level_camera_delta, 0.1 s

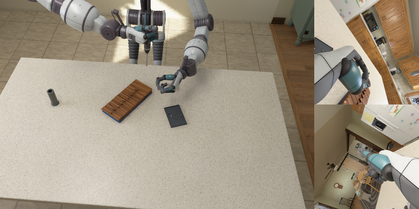R 27 867 1178, 93 -7 36, 36 7 -93, 0, tips 87 116 98, 31 49 86, 7 47 78. L 1 1210 1130, -99 -2 -15, -14 -17 98, 0, tips 24 -49 133, 28 -65 135, 9 -55 86. Base. Camera 1376, 1 77 63, 100 -1 0

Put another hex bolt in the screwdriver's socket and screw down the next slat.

R522498498499501501500t497502500i501501497m500502497 L489489511493506515501t500498499i501502499m500500500 B500500500
